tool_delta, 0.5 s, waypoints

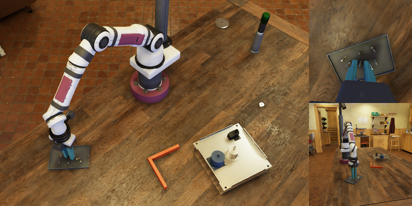R -298 1095 590, 0 100 -1, -94 0 35, 14. Camera 1880, 1 79 61, 100 -2 0

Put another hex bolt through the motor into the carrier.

R502499510499500505500
